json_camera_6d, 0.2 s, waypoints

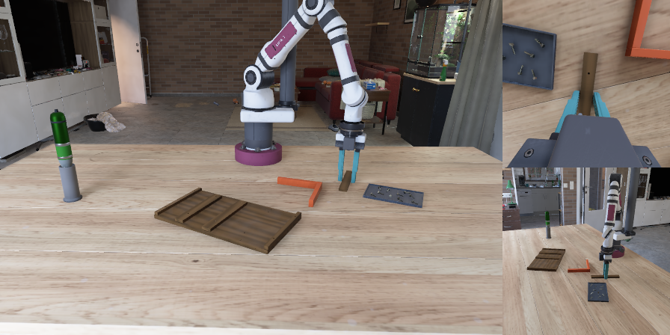R 290 31 1080, 0 94 34, -93 -12 35, 27. Camera 410, 0 -94 -34
{"arm": {"position": [0.290, 0.031, 1.080], "rotation": [-0.368, 0.316, -0.875, -0.930, -0.125, 0.347], "gripper": 0.027}}

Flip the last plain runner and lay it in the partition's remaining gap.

{"arm": {"position": [0.290, 0.030, 1.080], "rotation": [-0.369, 0.316, -0.874, -0.930, -0.125, 0.347], "gripper": 0.001}}
